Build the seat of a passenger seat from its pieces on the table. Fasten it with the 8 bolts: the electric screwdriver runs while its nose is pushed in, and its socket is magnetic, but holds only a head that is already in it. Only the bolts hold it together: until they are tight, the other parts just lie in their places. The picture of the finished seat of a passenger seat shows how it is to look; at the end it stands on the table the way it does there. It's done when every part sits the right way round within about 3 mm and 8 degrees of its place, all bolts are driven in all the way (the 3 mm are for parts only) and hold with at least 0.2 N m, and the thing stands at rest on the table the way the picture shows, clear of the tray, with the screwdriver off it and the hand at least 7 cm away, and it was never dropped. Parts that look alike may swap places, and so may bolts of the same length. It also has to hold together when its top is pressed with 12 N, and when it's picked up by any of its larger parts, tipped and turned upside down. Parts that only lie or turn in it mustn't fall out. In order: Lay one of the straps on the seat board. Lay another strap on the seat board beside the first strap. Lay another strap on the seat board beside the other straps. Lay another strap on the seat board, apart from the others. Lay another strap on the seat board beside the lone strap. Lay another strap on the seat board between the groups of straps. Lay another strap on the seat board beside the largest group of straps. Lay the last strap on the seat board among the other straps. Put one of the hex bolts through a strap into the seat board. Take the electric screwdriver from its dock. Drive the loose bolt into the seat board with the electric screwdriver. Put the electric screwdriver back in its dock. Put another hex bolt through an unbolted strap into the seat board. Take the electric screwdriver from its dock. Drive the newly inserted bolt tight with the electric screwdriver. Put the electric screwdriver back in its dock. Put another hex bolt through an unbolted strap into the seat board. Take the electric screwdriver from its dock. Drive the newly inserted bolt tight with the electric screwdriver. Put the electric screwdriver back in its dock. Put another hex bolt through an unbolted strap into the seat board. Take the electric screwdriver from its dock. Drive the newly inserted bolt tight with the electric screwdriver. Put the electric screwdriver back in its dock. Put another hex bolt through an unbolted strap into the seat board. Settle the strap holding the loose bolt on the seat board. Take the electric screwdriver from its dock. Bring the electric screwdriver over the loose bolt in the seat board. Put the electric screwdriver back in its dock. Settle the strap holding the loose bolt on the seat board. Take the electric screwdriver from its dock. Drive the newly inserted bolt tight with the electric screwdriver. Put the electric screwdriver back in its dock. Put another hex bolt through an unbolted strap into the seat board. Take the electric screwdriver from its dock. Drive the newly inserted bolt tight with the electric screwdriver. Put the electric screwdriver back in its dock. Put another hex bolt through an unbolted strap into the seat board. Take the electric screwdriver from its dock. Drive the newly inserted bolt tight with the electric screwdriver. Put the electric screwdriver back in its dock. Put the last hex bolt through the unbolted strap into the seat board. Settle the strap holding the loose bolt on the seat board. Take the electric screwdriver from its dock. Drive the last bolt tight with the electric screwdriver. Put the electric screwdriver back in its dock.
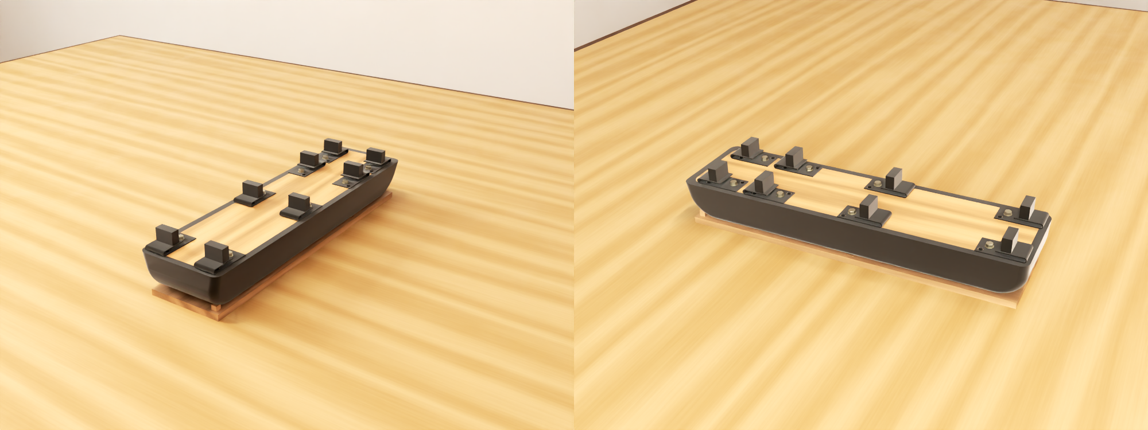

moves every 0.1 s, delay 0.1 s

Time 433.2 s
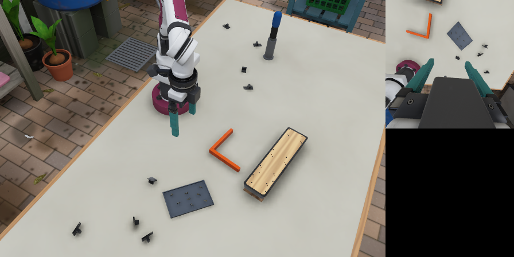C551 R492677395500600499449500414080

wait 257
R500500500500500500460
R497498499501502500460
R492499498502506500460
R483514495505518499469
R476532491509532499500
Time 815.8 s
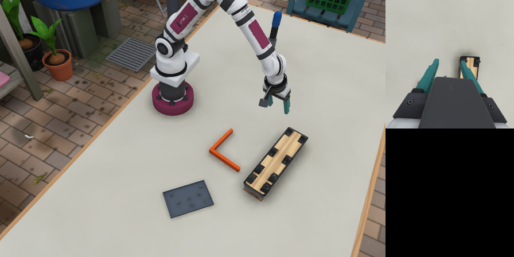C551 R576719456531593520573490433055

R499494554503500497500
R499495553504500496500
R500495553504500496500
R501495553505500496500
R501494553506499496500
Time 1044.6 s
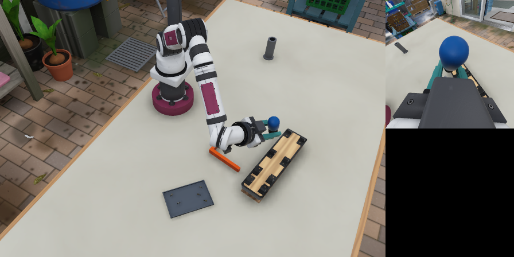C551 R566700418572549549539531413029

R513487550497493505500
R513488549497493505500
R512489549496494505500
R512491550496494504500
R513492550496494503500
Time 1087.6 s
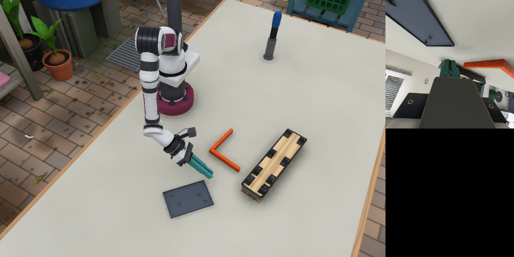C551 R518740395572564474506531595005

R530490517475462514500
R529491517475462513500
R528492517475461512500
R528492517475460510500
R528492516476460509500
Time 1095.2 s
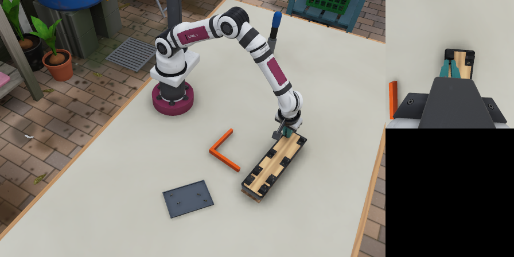C551 R584739432523594525575499434005

R500502499
hold
R500501500
hold
hold
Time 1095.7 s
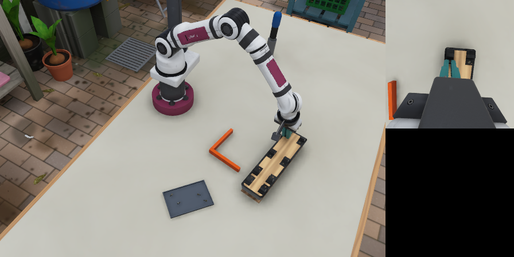C551 R584739432523594525575499434005

hold
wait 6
R501501501
R502501501
R502502501
hold
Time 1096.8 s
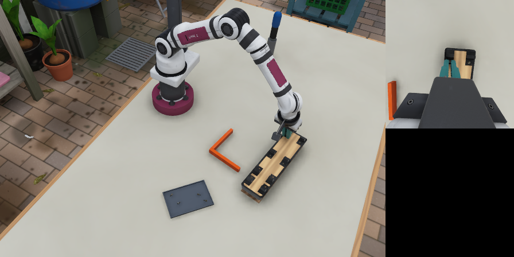C551 R584740432522594525575500434005

R502501501
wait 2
R500501501
hold
R499501500
R498501500
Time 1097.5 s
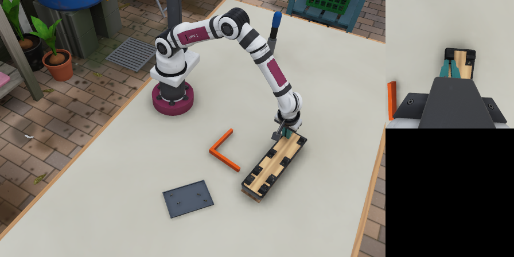C551 R584740432523594525575499434005

hold
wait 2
R499502500
R500502500
hold
hold
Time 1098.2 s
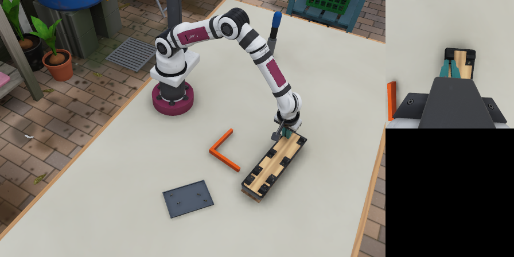C551 R584740432523594525575499434005

hold
hold
R500501500
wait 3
R500501500500500501509
hold
hold
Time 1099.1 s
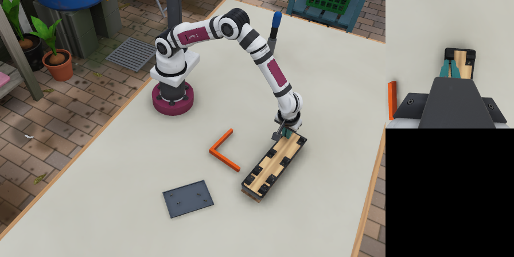C551 R584740432522594525575500434006

hold
R500501500499500500509
hold
hold
hold
R500501500500499500514
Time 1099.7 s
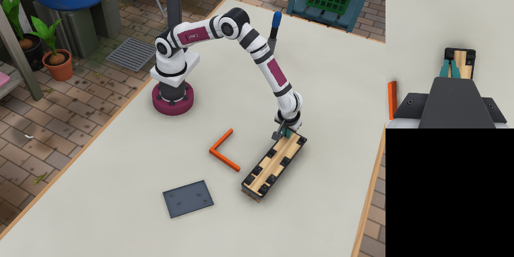C551 R584740432522594524575499434006

R500501500500499500505
R501500500500500500497
R500500500500500500497
hold
R500498499500500500497
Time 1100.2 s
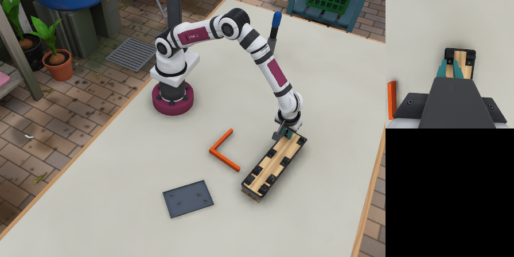C551 R584740432522594525575499434013

R500495499
R499491499
R499488500500500500510
R499491500
R500495500
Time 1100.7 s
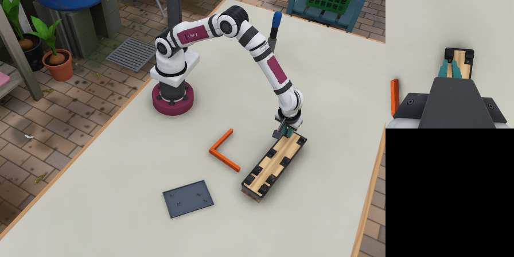C551 R584735432522594524575499434020

R500497499
hold
R500500500
hold
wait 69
R500497502500500500535
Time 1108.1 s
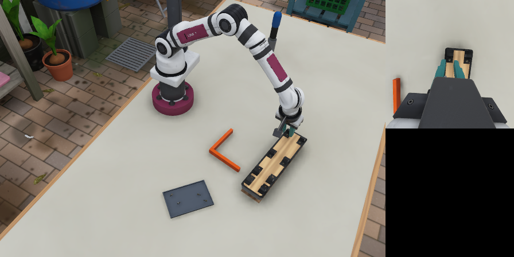C551 R584735432522594525575499434020

R499492505
R498487514
R498483530500501499500
R497482543500501498500
R497483549499500497500
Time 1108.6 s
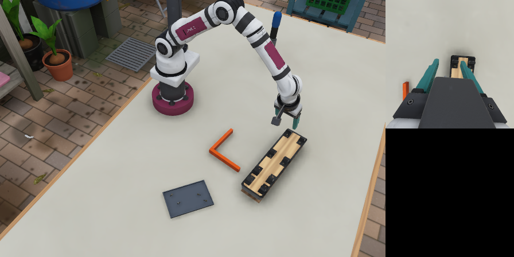C551 R583727444524594523574497433055

R497486551500500497500
R496487552501501497500
R496489552502501496500
R496491552502500496500
R497493552503500496500
